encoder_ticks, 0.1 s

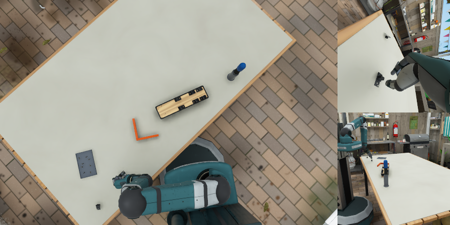R joints -82 58 129 -58 -34, 128 456 48, 37 26 -89, -32 94 14, 10, tips 15 29 124, 15 65 126, 6 44 74. Torso joints 710. Base. Camera 291 158 1386, 11 -2 -99, -16 -99 1
1112,2708,3516,1387,1662,10,15,29,124,15,65,126,6,44,74,710,0,0,2048

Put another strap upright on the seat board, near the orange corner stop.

1102,2708,3511,1411,1571,10,15,29,125,15,65,125,6,44,74,710,0,0,2048
